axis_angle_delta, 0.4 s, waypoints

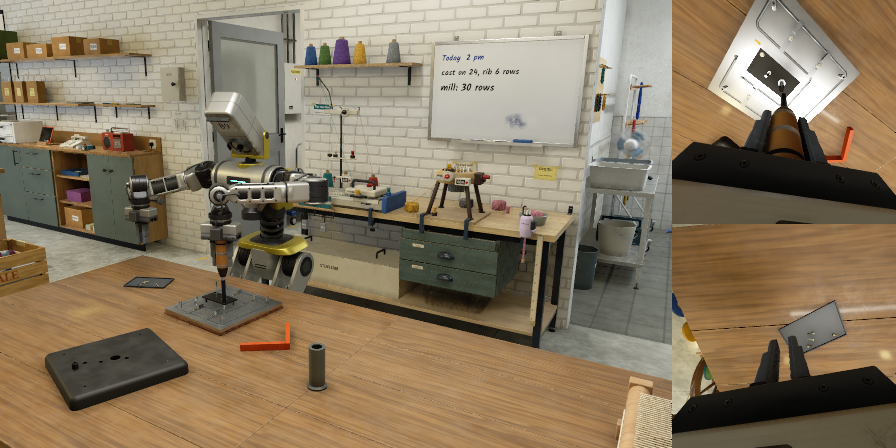R 371 -240 142, 1 0 -100, -17 98 0, 14. L 468 256 170, 1 1 -100, -37 93 0, 35. Base. Camera 1593 1381 666, -82 -52 -24, -54 84 0

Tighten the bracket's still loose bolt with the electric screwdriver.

right position: 0.0 0.0 0.0
left position: 0.0 -0.1 -0.4; rotation: -0.15 0.31 -0.94 0.7; gripper: 0.0
base: 0.0 0.0 0.0
